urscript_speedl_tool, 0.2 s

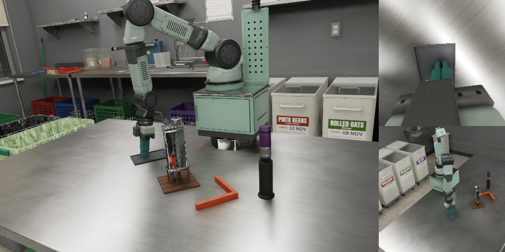R -226 463 1173, -14 99 -7, -47 0 88, 6. Camera 480, -3 29 96, 100 9 0

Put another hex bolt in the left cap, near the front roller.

speedl(in_tool([0.015, -0.002, -0.046, 0.02, 0.02, 0.00]), a=5)
rq_move(255)
